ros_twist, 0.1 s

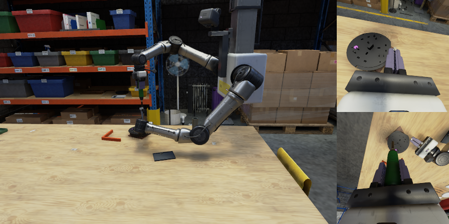R 608 -109 320, 0 0 -100, -50 87 0, 30. L 578 -5 85, -13 -93 -36, -99 15 -3, 2. Base. Camera 512 1269 583, -6 -95 -31, -100 7 -3

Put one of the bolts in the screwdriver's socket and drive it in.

right_twist: {linear: {x: 0.000, y: 0.000, z: 0.000}, angular: {x: 0.00, y: 0.00, z: 0.00}}
right_gripper: {position: 0.000}
left_twist: {linear: {x: 0.073, y: -0.171, z: 0.030}, angular: {x: -0.87, y: 0.12, z: 0.33}}
left_gripper: {position: 0.000}
cmd_vel: {linear: {x: 0.000, y: 0.000}, angular: {z: 0.00}}
